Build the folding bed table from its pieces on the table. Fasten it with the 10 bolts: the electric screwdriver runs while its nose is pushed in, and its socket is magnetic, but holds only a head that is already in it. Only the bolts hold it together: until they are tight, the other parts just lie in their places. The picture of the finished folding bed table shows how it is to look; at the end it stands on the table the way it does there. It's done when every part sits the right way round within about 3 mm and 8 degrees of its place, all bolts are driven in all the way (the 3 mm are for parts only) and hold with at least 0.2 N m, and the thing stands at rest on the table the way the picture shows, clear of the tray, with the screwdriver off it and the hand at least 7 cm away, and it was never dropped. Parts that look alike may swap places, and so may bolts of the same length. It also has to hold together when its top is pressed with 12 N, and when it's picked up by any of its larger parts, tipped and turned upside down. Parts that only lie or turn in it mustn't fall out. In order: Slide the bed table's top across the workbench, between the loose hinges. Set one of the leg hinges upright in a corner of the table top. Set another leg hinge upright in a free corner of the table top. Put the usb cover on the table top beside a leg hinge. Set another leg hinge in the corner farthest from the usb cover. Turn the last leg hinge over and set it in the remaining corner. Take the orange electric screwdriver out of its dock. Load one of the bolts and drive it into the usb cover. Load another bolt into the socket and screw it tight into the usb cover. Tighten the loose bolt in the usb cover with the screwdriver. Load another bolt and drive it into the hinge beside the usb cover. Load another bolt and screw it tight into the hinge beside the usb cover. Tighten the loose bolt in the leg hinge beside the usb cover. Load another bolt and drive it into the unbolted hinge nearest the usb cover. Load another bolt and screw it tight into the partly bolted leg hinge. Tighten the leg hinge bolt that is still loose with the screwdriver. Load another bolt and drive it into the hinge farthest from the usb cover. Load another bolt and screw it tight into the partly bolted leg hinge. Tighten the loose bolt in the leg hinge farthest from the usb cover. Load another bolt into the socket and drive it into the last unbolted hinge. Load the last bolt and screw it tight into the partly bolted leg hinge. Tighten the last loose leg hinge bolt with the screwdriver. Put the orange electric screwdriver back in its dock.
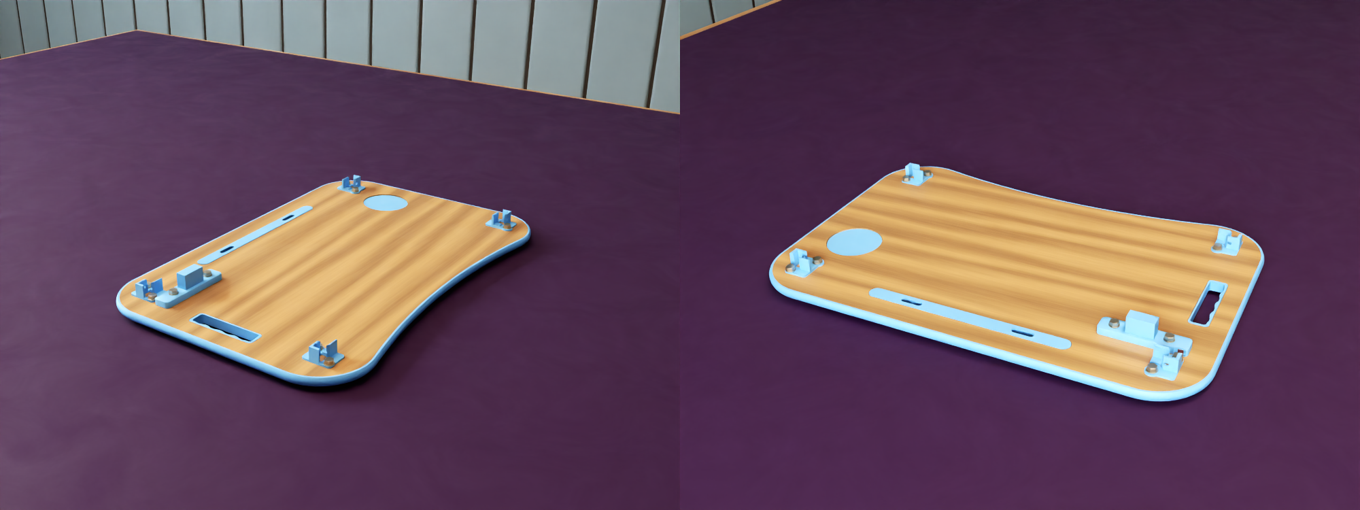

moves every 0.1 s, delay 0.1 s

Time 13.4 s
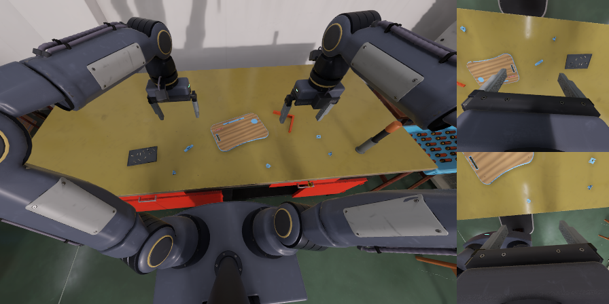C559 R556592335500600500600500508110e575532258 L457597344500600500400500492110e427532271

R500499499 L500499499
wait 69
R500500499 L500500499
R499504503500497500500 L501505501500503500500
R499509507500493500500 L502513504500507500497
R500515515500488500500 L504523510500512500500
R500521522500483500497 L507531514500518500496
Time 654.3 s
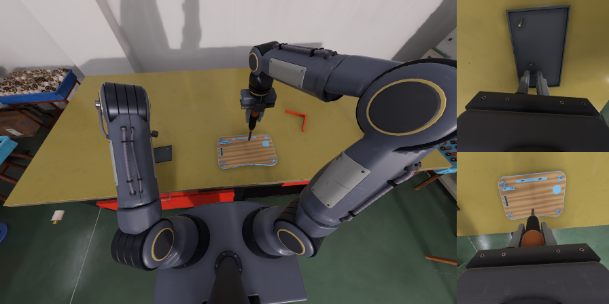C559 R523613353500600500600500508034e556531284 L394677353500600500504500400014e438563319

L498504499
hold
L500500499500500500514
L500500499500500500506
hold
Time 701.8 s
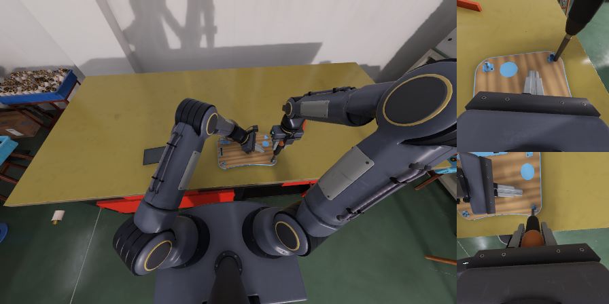C559 R555644341499600498600501508034e564533285 L545675355576563487483500402000e478576320

R499497499
R499494499
R499491498
R499488499
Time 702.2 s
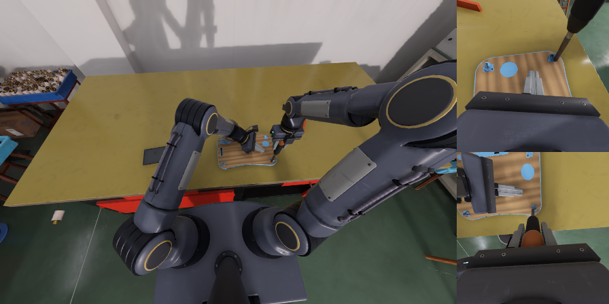C559 R555642340499600499600501508034e565532282 L545674355576563487483500402000e478576320

R499489499 L499505498500500502506
R499492499 L499503498
L498498498500500501508
L495492498500499501500e502491494
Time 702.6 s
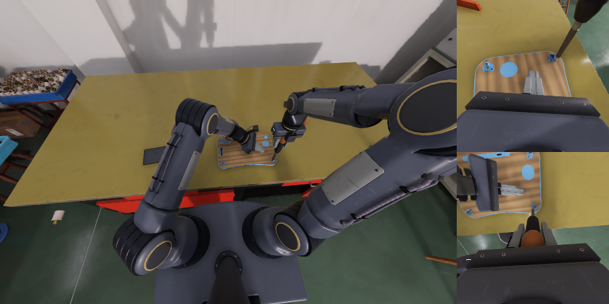C559 R555639340499600499600501508034e565532280 L545674355576564487483500402006e478575320

L492484499501498502503
R499496499 L483480499501495506500
R499492500 L471480500501491509500
R494485501 L459483500501488512500
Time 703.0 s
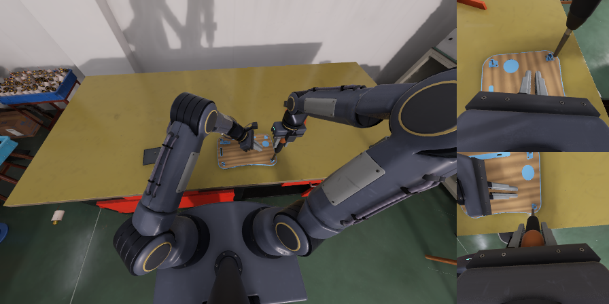C559 R555638341499600499600501508034e566532279 L538667355571570494491500400008e477564313

R488480503 L451488501500486515500
R479475507 L445491501499483517500
R470472512501500500500 L443494501498483517500e506478474
R461470515 L441497499497483517500
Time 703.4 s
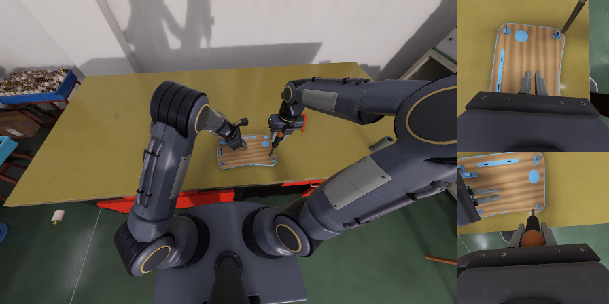C559 R546628344499600499600501508034e565531278 L515663356552585507515500401008e476552303

R457470516501500500500 L441499497496483518500
R459472515 L441501497495483517500
R462475513501500500500 L440502497494483517500e518502489
R471482509 L441502497493483516500
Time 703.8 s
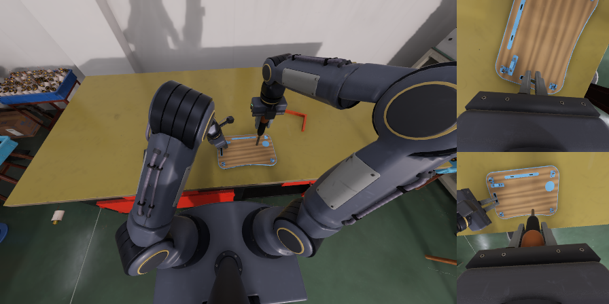C559 R529616351500600500600500508034e558531283 L489663355527596511539499408008e481549296

R480488505 L441501496492483516500
R489492502 L440502496492482515500
L442501496492481512500
L443500496494480508500e500513516
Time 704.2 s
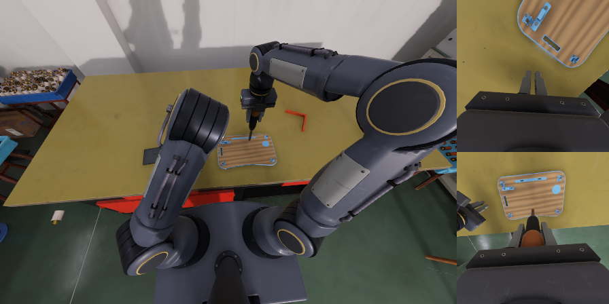C559 R523613353499600500600501508034e555531284 L464663354505600504563500422008e486553297

R500499499 L441500497496478505500
L444501497498477502500
L443501498499476501500
L444502497500476500500
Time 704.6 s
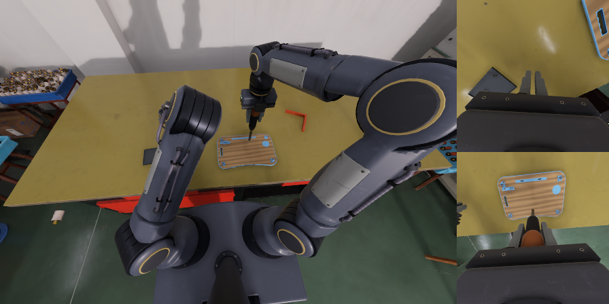C559 R524613353499600500600501508034e555531284 L439663353500600500586500449008e479556306

L447503496500476500500
L448505496500476500500e477513521
L448508496500476501500
L453509497500478501500
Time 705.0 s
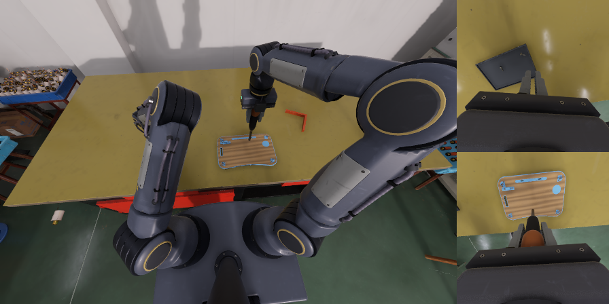C559 R524613353499600500600501508034e556531284 L416666352500600500599500483008e468561315

L459508498500481500500
L467507499500485500500
L477505499500490500500
L488502498501495500500
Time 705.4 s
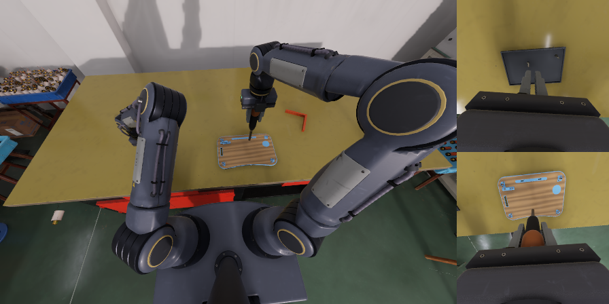C559 R524613353499600500600501508034e556531284 L401669351500600499600500507008e458566321

hold
L500499499
L500499500500500501500
hold
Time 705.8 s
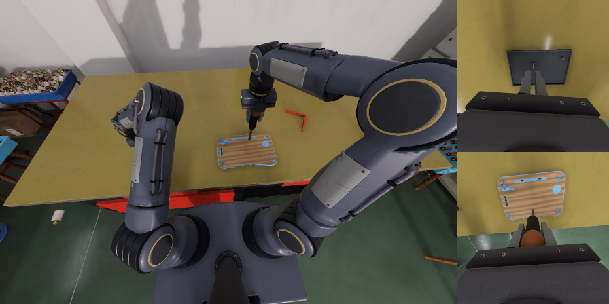C559 R524613353499600500600501508034e556531284 L400669351500600500600500508008e457566321

hold
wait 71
L501502499
L501508499500498500500
L500514498500497500500
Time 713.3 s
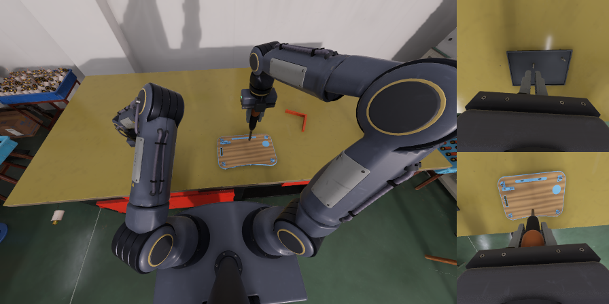C559 R524613353499600500600501508034e556531284 L400671351500600500600500509008e457567321

L500517499500497500500
L501516498500498500500
L501511499
L500506499
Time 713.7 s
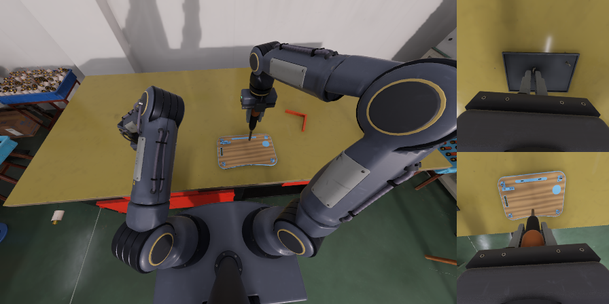C559 R524613353499600500600501508034e556531284 L400678351500600500599500513008e456571324

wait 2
L501501499500500500503
L501501499500500500503
L501501499500500500503
L501501499500500500503
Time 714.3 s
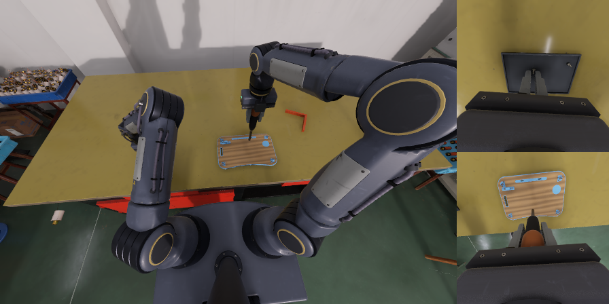C559 R524613353499600500600501508034e556531284 L400678351499600500599501513011e456571324

L501501499500500500496
hold
hold
hold
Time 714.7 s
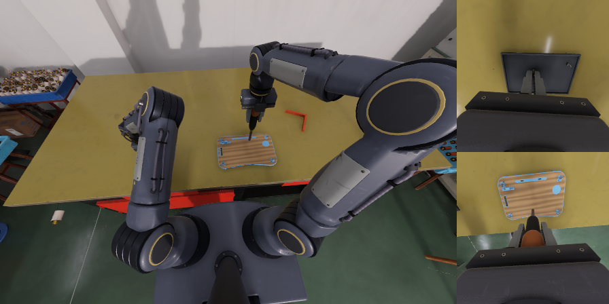C559 R524613353499600500600501508034e555531284 L400678351500600500599500513004e456571324

hold
L500501501
L499501504
hold
L500501503
L500501502500500500495
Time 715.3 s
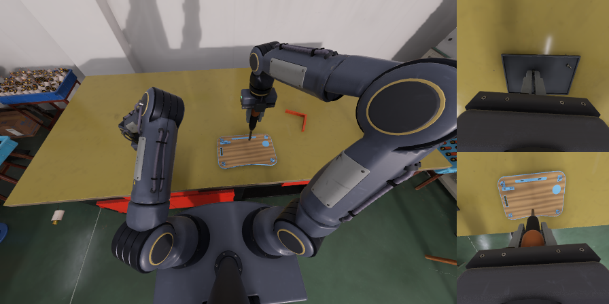C559 R524613353499600500600501508034e555531284 L400678352500600500599500513004e456572324

hold
hold
hold
hold
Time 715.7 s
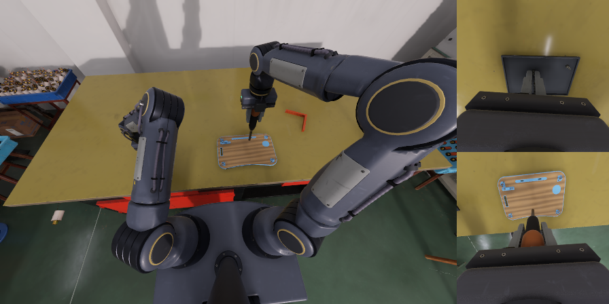C559 R524613353499600500600501508034e555531284 L400678353500600500599500513002e456572324

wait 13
L500500499500500500509
L500497499
L501493499e504499500
L504487500501502500500
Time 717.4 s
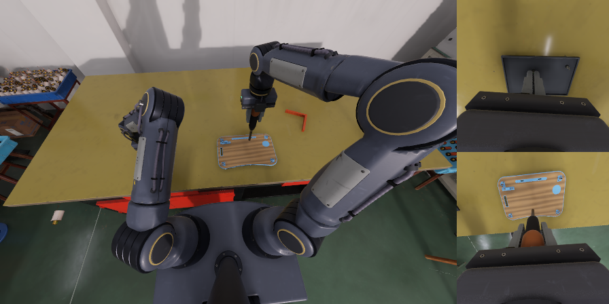C559 R524613353499600500600501508034e556531284 L400677352500600499599500513002e457571324

L508483500500505500500
R500499499 L517481499500511500509
L527482499500517500500
L538487498500524500500
